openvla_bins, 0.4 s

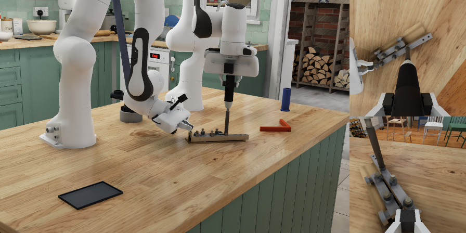R 55 41 1647, 86 44 -24, -37 24 -90, 0. L 205 -123 1614, -4 96 27, 95 12 -28, 33. Camera 1295, 3 -96 -27

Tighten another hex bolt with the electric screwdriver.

128 128 128 128 128 128 0 129 119 126 128 127 128 1
